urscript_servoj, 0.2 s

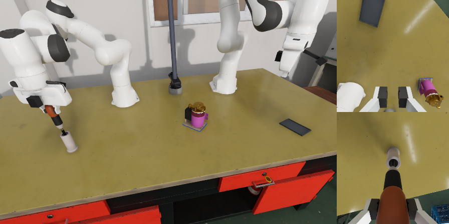R joints -124 64 99 139 -66 76 34, 449 -596 222, 1 0 -100, 34 94 0, 34. L joints -33 -18 31 142 12 54 -151, 500 371 292, 1 0 -100, 63 -78 0, 14. Camera 1067 -222 563, -82 12 -56, 18 98 -4
servoj([-2.1620, 1.1202, 1.7313, 2.4180, -1.1586, 1.3230, 0.5930]) # right
rq_move(146) # right
servoj([-0.5788, -0.3171, 0.5404, 2.4759, 0.2021, 0.9481, -2.6404]) # left
rq_move(210) # left

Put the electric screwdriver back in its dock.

servoj([-2.1518, 1.1187, 1.6830, 2.4305, -1.1948, 1.2857, 0.6027]) # right
rq_move(164) # right
